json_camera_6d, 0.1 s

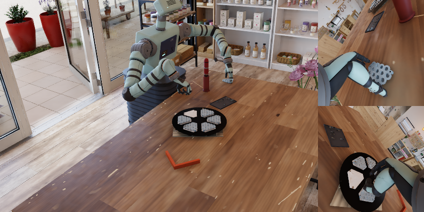R 148 -63 1886, 7 87 48, 89 16 -42, 5, tips 15 27 90, 15 52 92, 6 36 62. L 500 -191 2331, 7 87 49, -21 -47 86, 61, tips 13 11 103, 13 -89 104, 5 -37 62. Base. Camera 1007, -7 -87 -48
{"right": {"position": [0.148, -0.063, 1.886], "rotation": [0.442, -0.459, 0.770, 0.894, 0.156, -0.420], "gripper": 0.005, "thumb": [0.015, 0.027, 0.090], "index": [0.015, 0.052, 0.092], "middle": [0.006, 0.036, 0.062]}, "left": {"position": [0.500, -0.191, 2.331], "rotation": [-0.975, 0.165, -0.149, -0.210, -0.465, 0.860], "gripper": 0.061, "thumb": [0.013, 0.011, 0.103], "index": [0.013, -0.089, 0.104], "middle": [0.005, -0.037, 0.062]}, "base": [0.000, 0.000, 0.000]}

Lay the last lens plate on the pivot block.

{"right": {"position": [0.148, -0.063, 1.886], "rotation": [0.442, -0.459, 0.771, 0.894, 0.157, -0.420], "gripper": 0.006, "thumb": [0.015, 0.027, 0.090], "index": [0.015, 0.052, 0.092], "middle": [0.006, 0.036, 0.062]}, "left": {"position": [0.501, -0.186, 2.334], "rotation": [-0.975, 0.165, -0.149, -0.210, -0.464, 0.860], "gripper": 0.061, "thumb": [0.013, 0.010, 0.103], "index": [0.013, -0.089, 0.104], "middle": [0.005, -0.037, 0.062]}, "base": [0.000, 0.000, 0.000]}
